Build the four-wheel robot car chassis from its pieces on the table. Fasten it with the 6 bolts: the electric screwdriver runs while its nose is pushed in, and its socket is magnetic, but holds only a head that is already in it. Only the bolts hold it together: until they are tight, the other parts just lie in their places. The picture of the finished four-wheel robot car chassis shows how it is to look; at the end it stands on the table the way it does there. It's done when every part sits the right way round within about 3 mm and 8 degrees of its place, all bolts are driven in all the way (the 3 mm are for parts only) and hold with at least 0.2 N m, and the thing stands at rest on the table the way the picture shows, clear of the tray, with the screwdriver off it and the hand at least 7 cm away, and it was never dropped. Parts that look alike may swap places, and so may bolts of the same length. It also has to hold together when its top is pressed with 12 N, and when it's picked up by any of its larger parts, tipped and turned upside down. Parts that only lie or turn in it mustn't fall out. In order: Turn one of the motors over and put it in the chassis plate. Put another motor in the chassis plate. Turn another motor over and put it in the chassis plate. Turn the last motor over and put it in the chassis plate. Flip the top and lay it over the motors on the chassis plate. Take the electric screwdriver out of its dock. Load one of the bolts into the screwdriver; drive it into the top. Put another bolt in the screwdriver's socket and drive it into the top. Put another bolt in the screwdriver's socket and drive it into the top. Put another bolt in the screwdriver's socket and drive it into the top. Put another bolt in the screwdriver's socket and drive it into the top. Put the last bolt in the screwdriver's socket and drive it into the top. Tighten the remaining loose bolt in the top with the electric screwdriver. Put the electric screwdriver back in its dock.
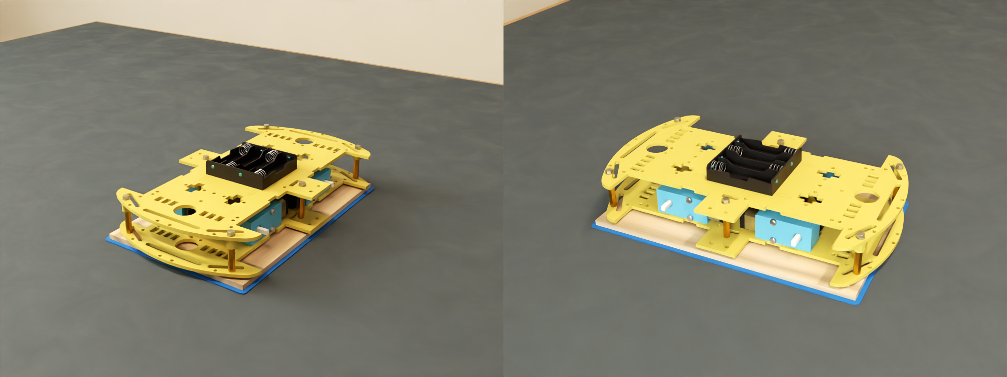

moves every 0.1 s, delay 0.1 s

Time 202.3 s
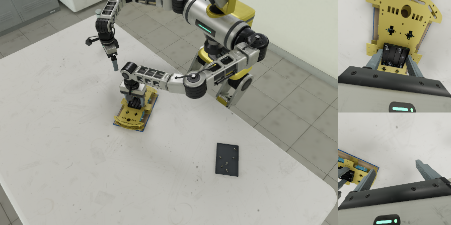C554 R427735500500600500458500591110e444682570 L458755449501600500404501529063e522691419

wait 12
L499502499500500500515
hold
hold
L499500500
hold
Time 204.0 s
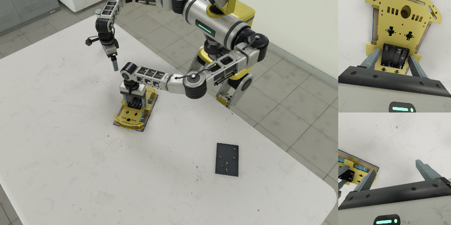C554 R427735500500600500458500591110e444682570 L457755449501600500404501529078e522691419

L500499500
hold
L501498500
L500496500
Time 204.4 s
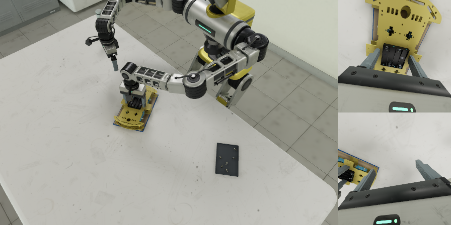C554 R427735500500600500458500591110e444682570 L457755449501600500404501529078e522691420

L500492501
L499487501
L499483500
L500482500
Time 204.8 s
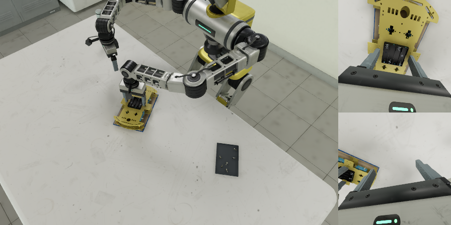C554 R427735500500600500458500591110e444682570 L457752449501600500404501529078e522689419

L500486500
L500490501
L500495501
hold
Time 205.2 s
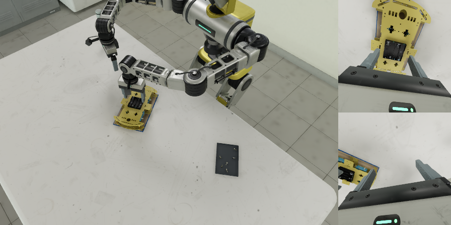C554 R427735500500600500458500591110e444682570 L457746449501600500404501529078e522686419

hold
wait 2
R500497500 L500497500
R500490500e500490500 L500490500e500488499
R500482500e500481500 L500482500e500480499
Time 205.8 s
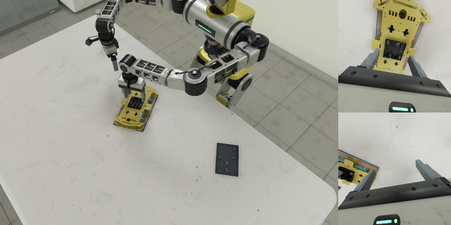C554 R427735500500600500458500591110e444682570 L457745449501600500404501529078e522685419

R500479500e500478500 L500478500e501478500
R500482500e500481500 L500482500
R500490500 L500490500
hold
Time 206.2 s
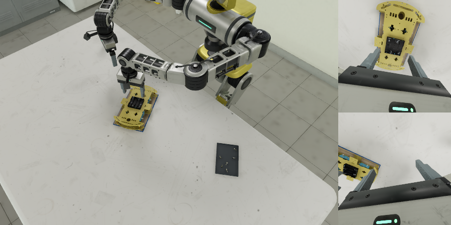C554 R427726500500600500458500591110e444674570 L457737449501600500404501529078e522677419

hold
hold
hold
L500500499
hold
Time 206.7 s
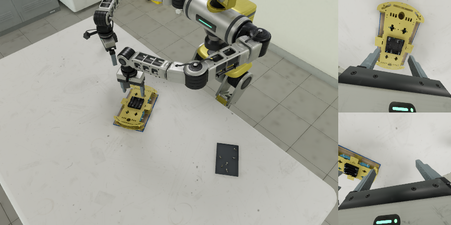C554 R427726500500600500458500591110e444673570 L457736449501600500404501529078e522676419

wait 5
R500498500 L502500499
R500494499 L506500495
R500488499 L512500487
R500480500 L521499479
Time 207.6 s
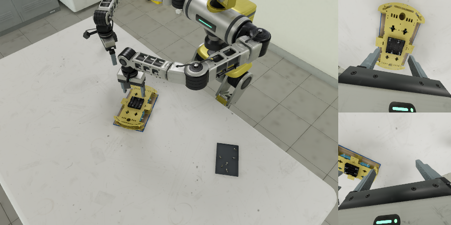C554 R427724500500600500458500591110e444672569 L459736448501600500404501529078e524676415

R500474501 L530499472
R501469500 L536500466
R500469502500502500495 L538501463
R498472507500505500500 L537502464
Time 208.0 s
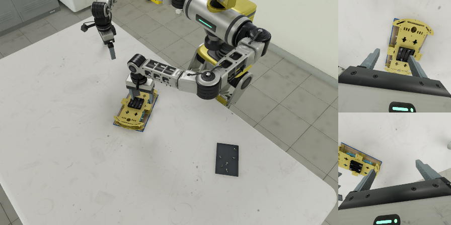C554 R427714500500600500458500591110e444670569 L470736437500600500404500529078e534676404

R494479516500511500494 L536501464500500500500
R492486526500518500500 L538500464
R489492535500523500495 L539499463
R487498542500528500500 L538500463
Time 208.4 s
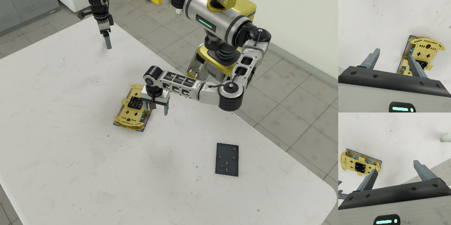C554 R425704508500600500478500597094e447668576 L488736419500600500404500529078e557675389

R485501546500531500494 L538501463
R485500547501532500500 L539500464
R485498546501532500495 L539499463
R485498546500531500500 L538498463
